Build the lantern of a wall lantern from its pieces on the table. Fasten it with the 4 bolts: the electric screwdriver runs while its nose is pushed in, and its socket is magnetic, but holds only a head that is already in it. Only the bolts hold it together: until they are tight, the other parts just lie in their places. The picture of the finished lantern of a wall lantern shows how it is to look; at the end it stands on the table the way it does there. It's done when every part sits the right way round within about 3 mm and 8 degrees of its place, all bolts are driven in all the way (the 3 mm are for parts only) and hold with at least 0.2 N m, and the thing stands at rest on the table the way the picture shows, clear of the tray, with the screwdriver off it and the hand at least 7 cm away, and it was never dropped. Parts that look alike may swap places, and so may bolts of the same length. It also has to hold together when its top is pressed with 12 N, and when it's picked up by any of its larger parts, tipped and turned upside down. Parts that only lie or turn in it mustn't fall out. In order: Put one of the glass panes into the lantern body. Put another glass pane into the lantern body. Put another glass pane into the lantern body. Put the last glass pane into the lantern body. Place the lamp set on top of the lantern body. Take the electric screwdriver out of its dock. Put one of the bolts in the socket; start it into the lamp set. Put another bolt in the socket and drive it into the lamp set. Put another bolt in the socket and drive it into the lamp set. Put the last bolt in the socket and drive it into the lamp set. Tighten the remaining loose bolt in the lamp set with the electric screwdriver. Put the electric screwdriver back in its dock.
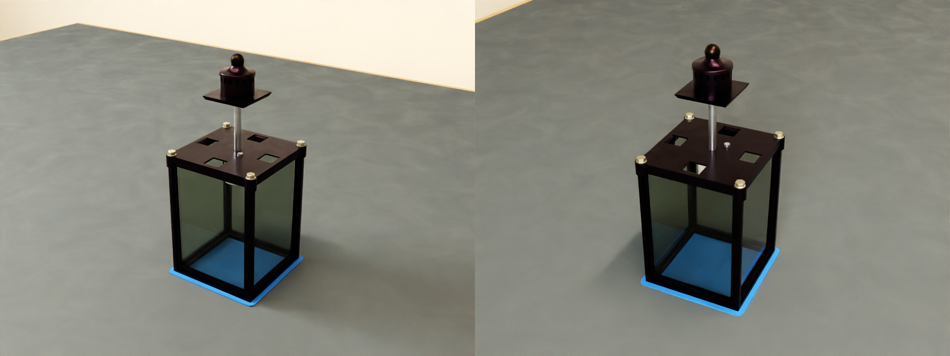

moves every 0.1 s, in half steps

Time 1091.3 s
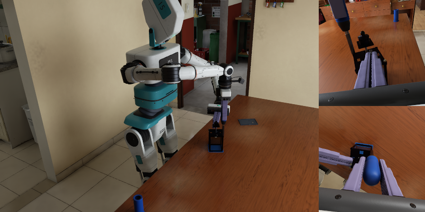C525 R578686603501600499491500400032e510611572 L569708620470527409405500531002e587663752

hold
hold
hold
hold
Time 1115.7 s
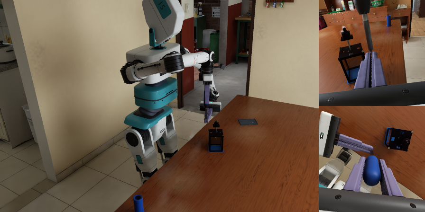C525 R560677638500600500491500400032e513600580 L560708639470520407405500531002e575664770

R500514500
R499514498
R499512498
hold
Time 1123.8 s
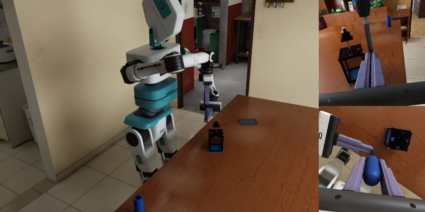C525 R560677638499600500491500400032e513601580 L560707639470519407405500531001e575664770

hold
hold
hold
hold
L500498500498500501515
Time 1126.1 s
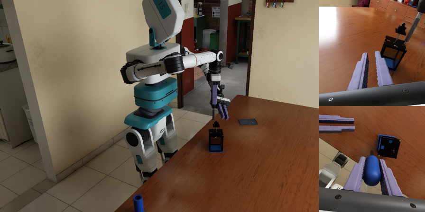C525 R571675628499600500491499400032e514602580 L593709647508531405410461480016e573657778

R546504458 L595518529515452539500
R538506466 L589518533515452539500
R524516478 L584520537514452537500
R514524488 L582520538511452536500
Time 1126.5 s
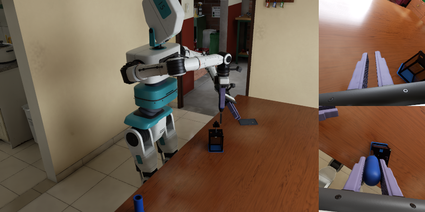C525 R579677621499600499491499400032e516605581 L613713655529547416438442447016e576652777

R505526497 L573520539509452538500
R503524500 L566518539509452538500
R500512500 L561518538508450536500e508508490
L556516534508450536500
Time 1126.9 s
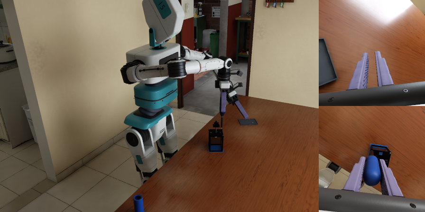C525 R580682620500600499491499400032e517608581 L628717663542562433481434427016e578651775

L548514535505450535500
L546512534505448535500
L538516530505448535500
L534512528505450535500
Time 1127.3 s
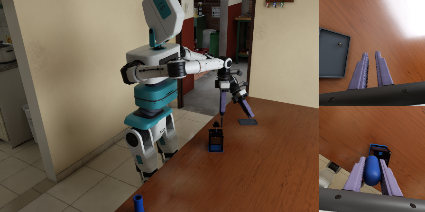C525 R580682620500600499491499400032e516608581 L638721670545576453528438427016e581653771

L526512526508450536500
L522512524508450536500
L516512523508450536500
L512510521511452536500
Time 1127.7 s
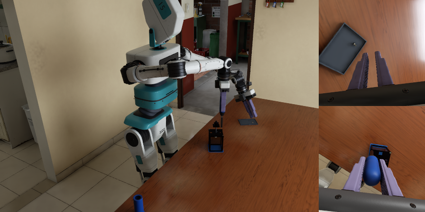C525 R580682620500600499491499400032e516608581 L643724676535590473569456443016e586657762

L508508519514452537500
L503508518515452536500
L500506517517454535500
L499506513516460533495
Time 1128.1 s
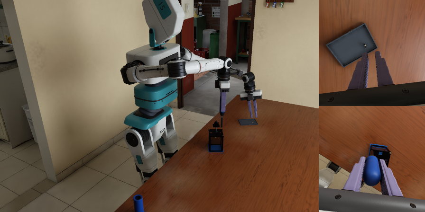C525 R580682620500600499491499400032e516608581 L644725680515599492594484470016e591659747

L499510508514468527500
L497518507511476519500
L498526504506486508505
L498528501501496502500
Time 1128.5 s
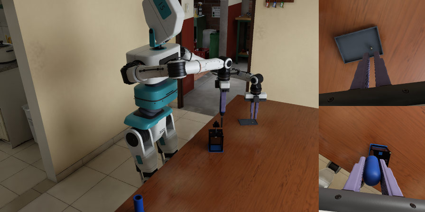C525 R580682620500600499491499400032e516608581 L644729681500600501599501488011e593659737

L500516500
L501504502
hold
hold
hold
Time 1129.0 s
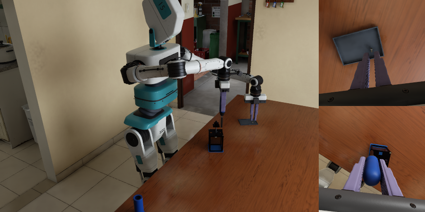C525 R580682620500600499491499400032e516608581 L644731682500600501599500488011e593660737

hold
hold
hold
hold
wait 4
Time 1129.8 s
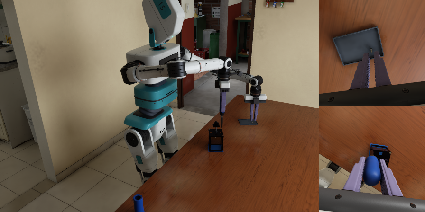C525 R580682620500600499491499400032e516608581 L644731682500600501599500488011e593660737

hold
hold
hold
hold
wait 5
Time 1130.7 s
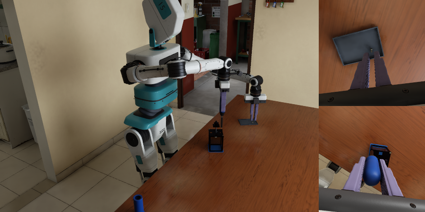C525 R580682620500600499491499400032e516608581 L644731682500600501599500488011e593660737

hold
hold
hold
hold
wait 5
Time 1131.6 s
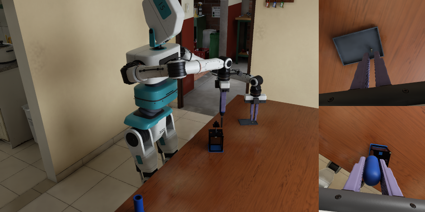C525 R580682620500600499491499400032e516608581 L644731682500600501599500488011e593660737

hold
hold
hold
hold
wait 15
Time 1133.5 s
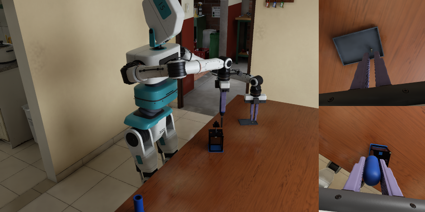C525 R580682620500600499491499400032e516608581 L644731682500600501599500488011e593660737

hold
hold
hold
hold
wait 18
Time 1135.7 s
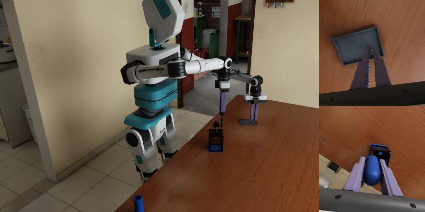C525 R580682620500600499491499400032e516608581 L644731682500600501599500488011e593660737

hold
hold
hold
hold
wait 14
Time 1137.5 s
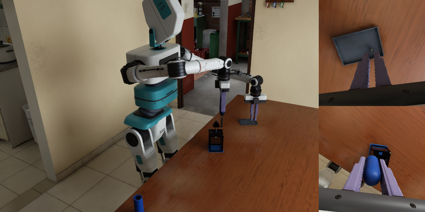C525 R580682620500600499491499400032e516608581 L644731682500600501599500488011e593660737

hold
hold
hold
hold
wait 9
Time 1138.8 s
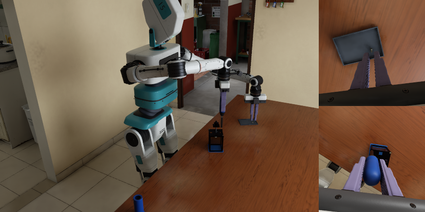C525 R580682620500600499491499400032e516608581 L644731682500600501599500488011e593660737

hold
hold
hold
hold
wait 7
